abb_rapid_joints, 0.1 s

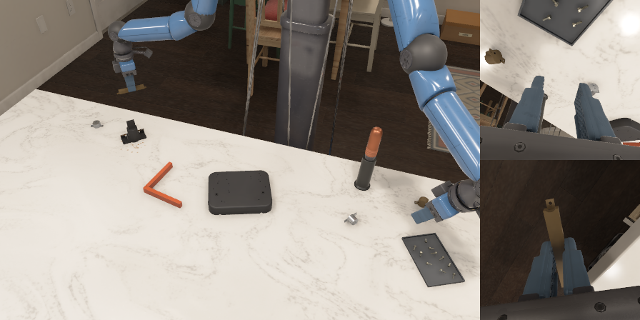R joints 81 6 72 0 -79 -40, 137 -593 802, -1 0 -100, 66 75 0, 13. L joints 43 36 37 6 -100 -169, 407 494 878, -27 -38 -88, 82 -57 0, 38. Torso joints 816. Base. Camera 1206 360 1674, -67 -31 -68, -42 91 0
T_ROB_R: MoveAbsJ [81.0,6.3,72.5,-0.4,-79.0,-39.6], vmax, fine, tool0;
T_ROB_R: g_MoveTo 13.2;
T_ROB_L: MoveAbsJ [43.3,35.7,36.5,5.6,-99.6,-168.6], vmax, fine, tool0;
T_ROB_L: g_MoveTo 37.7;
Set_torso [816.3];
Set_base [0.0,0.0,0.0];

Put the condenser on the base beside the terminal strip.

T_ROB_R: MoveAbsJ [81.0,6.3,72.4,-0.4,-79.0,-39.7], vmax, fine, tool0;
T_ROB_R: g_MoveTo 0.0;
T_ROB_L: MoveAbsJ [43.3,35.5,37.0,5.6,-99.8,-168.5], vmax, fine, tool0;
Set_base [0.1,0.0,0.0];
